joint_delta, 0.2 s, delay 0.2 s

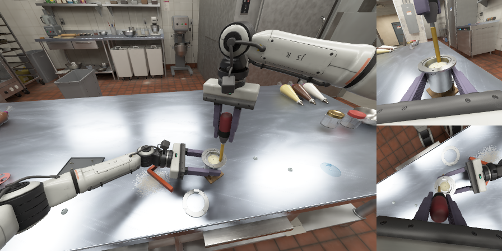R joints 104 24 -89 83 -79 101 -92, 495 -112 205, -1 -5 -100, 47 88 -4, 36. L joints 56 25 -80 72 -27 42 -101, 498 -102 57, 0 -98 -17, -100 0 -1, 66. Torso joints 279. Base. Head 0 37. Camera 156 0 501, 80 0 -61, 0 -100 0

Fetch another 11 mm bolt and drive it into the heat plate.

R495501498501498495500490 L501499499498502500505490
